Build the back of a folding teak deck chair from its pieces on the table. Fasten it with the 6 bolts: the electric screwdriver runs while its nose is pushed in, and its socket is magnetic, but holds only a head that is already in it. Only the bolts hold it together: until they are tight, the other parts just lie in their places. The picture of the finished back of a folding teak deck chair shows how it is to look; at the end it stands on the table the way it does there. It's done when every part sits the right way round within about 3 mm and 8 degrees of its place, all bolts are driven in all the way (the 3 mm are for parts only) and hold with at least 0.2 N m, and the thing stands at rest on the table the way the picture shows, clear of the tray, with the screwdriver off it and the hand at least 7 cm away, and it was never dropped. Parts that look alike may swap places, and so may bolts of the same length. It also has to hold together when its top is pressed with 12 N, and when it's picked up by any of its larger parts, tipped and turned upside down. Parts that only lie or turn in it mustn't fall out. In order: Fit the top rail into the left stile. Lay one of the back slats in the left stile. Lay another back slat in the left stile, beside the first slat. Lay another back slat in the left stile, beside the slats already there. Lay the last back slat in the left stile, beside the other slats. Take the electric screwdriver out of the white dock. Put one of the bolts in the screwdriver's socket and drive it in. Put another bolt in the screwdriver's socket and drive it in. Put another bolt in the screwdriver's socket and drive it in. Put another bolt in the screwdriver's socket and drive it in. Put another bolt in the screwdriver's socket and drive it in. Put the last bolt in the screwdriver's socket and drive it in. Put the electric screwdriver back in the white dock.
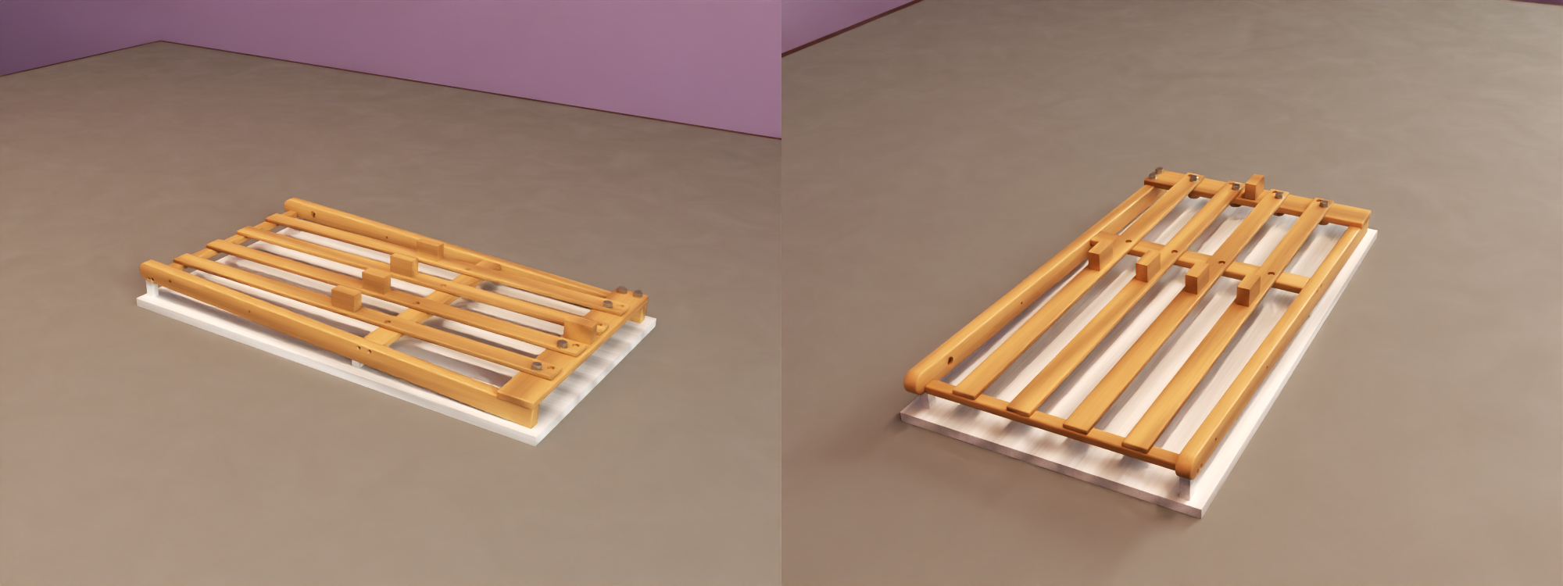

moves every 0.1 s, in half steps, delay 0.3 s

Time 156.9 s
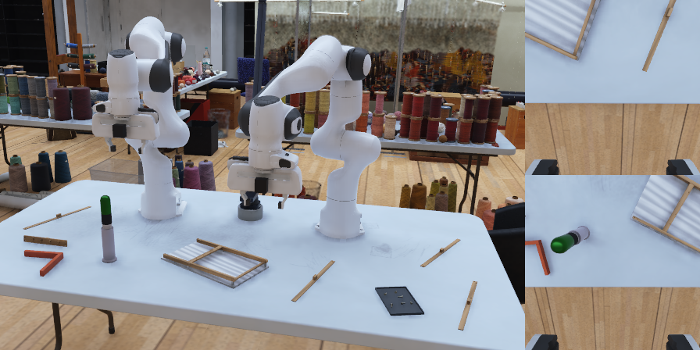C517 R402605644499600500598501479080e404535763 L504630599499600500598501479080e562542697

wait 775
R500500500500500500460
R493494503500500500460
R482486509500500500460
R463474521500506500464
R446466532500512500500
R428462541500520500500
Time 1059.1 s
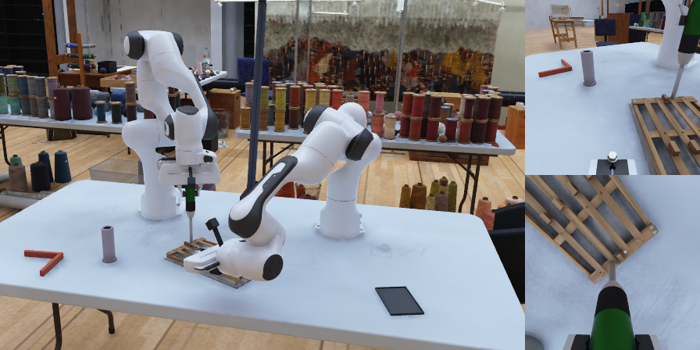C517 R444652680501600500402501482033e402536769 L457671615427518565567500575002e559589650

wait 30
R499506503
R499504503
R499500503
R500498500
R505498496501500502500
R514500486507500506500
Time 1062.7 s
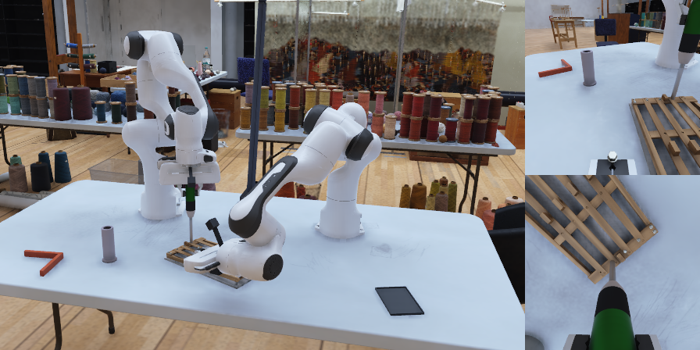C517 R444651680501600500402501482033e402536769 L457671615427518565567500575002e559589650

R521500477511500511500
R530502471514500514500
R533504468517500515500
R536504465517500517500
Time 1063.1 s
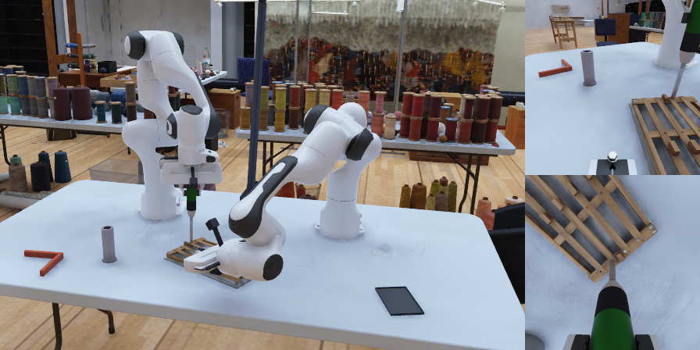C517 R445651678497600504402498482033e403536767 L457671615426518565566500575002e559589650

R534508465519500516500
R534512467517498517500
R531514469517500517500
R525512475514500514500
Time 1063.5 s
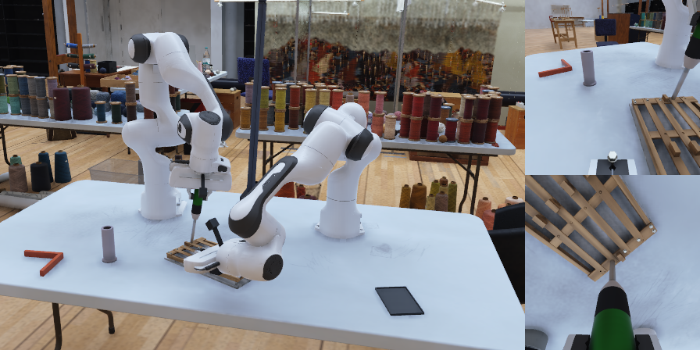C517 R452652671483597518403487481033e409537751 L457671615427518565567500575002e559589650

R517510483510500509500
R510500492
R504490499501500502500
R502478499500500500500
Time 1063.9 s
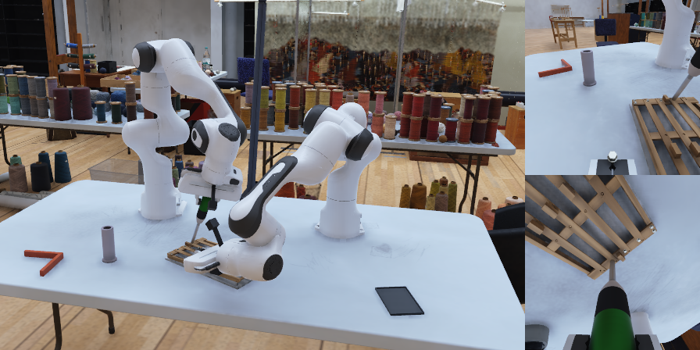C517 R457654666472591531405477478033e416542735 L457671615427518565567500575002e559589650

R501466491499500498500
R498450468493500492500
R496436446486500486500
R496432429479500480500
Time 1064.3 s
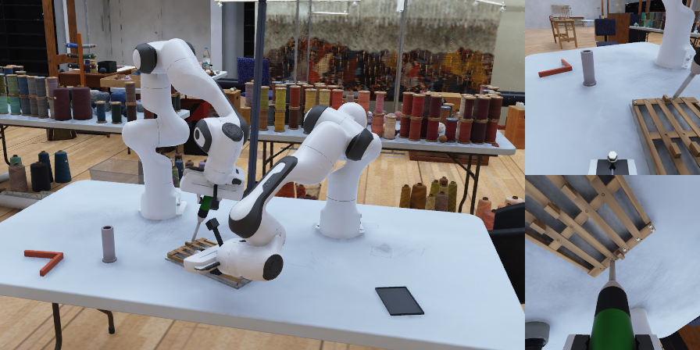C517 R458652665470590531405477478033e417543733 L457671615426518565567500575002e559589650

R497434422475500475500
R500436418473500474500
R502438418473500474500
R501438416474500478500
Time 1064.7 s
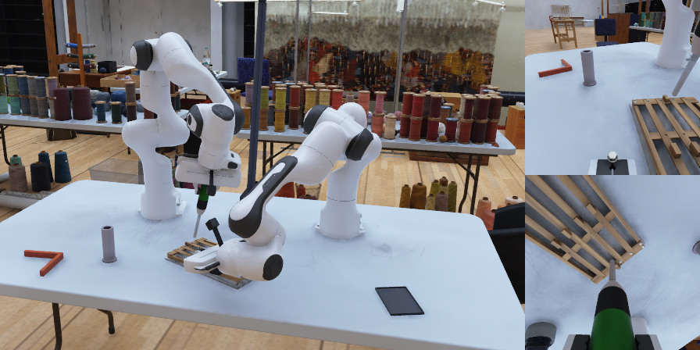C517 R458639653481596521403485480033e414541737 L457671615427518565567500575002e559589650

R499438415480502482500
R498438413489500489500
R499442415
R500450416
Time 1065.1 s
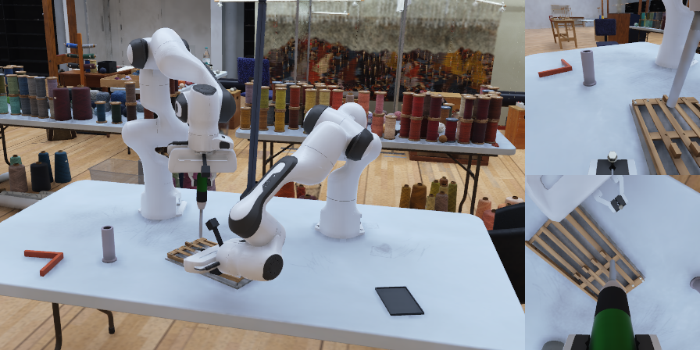C517 R458626636498600503402499481033e412540739 L457671615427518565567500575002e559589650

R502468428
R501496454
R501516480
hold
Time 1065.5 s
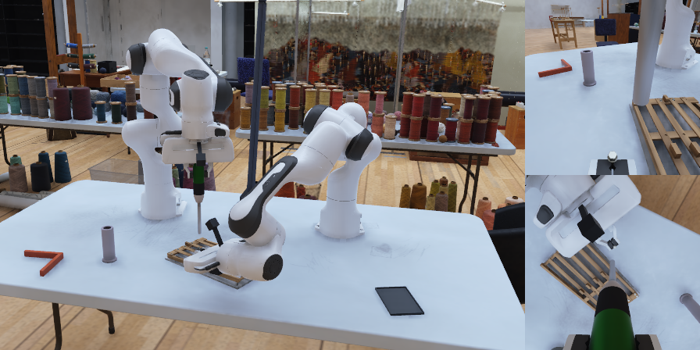C517 R458616620501600500402501481033e413543730 L457671615427518565567500575002e559589650

R500504500
hold
hold
hold
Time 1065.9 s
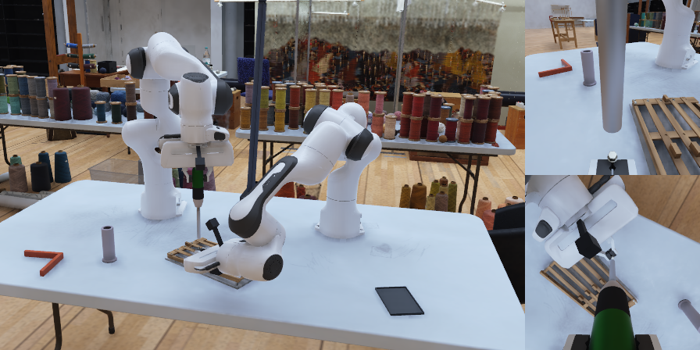C517 R458617614501600500402501481033e414546724 L457671615427518565567500575002e559589650

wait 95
R500502500
R500506500
R501514502
R501518502
R500522500
R498520501
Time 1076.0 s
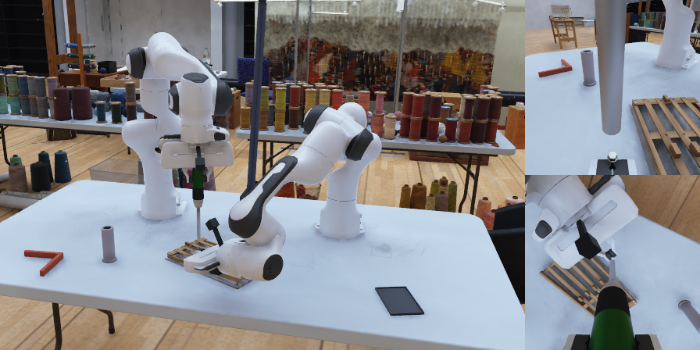C517 R458618614501600500402501481033e414546724 L457671615427518565567500575002e559589650

R498514501
R500506500
R500504500
hold
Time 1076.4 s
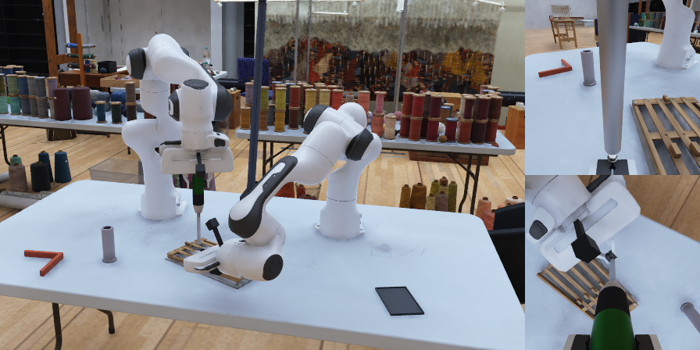C517 R458622615501600500402501481033e414547723 L457671615427518565567500575002e559589650

R501502502
R500502500
hold
R500500500500502500500
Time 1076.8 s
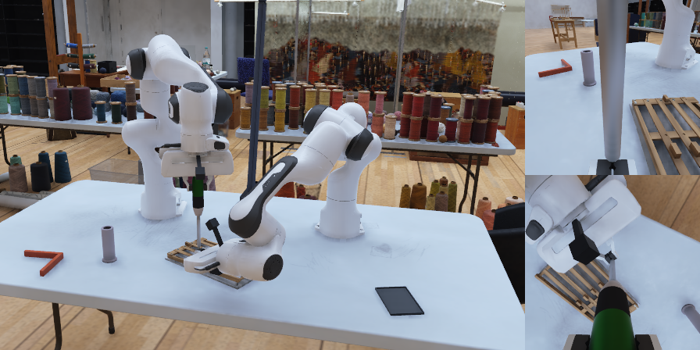C517 R458624615501600500402501481033e414547723 L457671615427518565567500575002e559589650

R500498500500506500500 L500498500
R500498500500512500500
R500498500500524500500
R500500500500532500500
